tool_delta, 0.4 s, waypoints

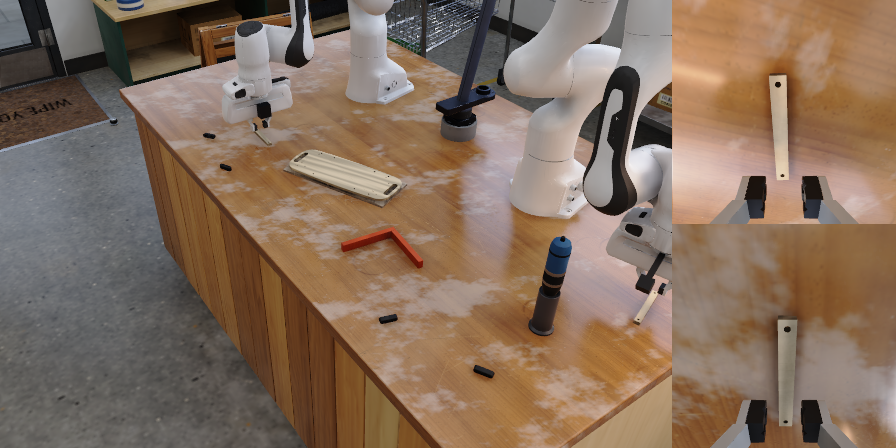R -231 876 1623, 0 100 0, 86 0 51, 23. L 600 859 924, 0 100 0, -75 0 66, 23. Camera 917, -1 60 80, 100 2 0

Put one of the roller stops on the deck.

R499501525500500500500 L500500500
